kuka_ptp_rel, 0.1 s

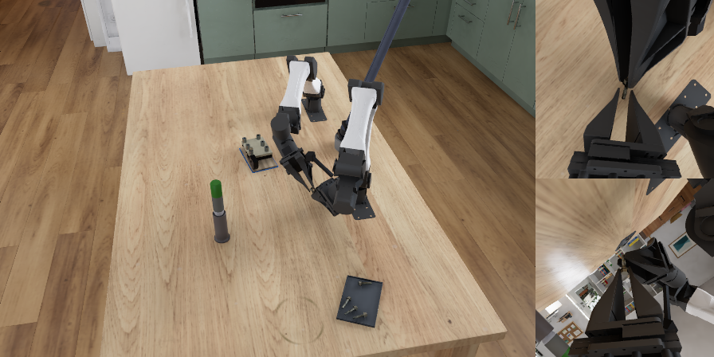R joints 66 49 70 -4 55 16, 218 321 90, -22 91 -34, -88 -4 48, 13. L joints -63 -13 139 72 63 53, 205 345 78, 29 -45 -85, -86 -51 -2, 17. Camera 510 1535 1064, -11 -79 -60, -99 16 -4

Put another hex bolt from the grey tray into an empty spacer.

R: GRIP(10.0)
L: PTP_REL {A1 -1.82, A2 0.93, A3 -1.84, A4 1.73, A5 0.80, A6 -1.93}
L: GRIP(17.7)
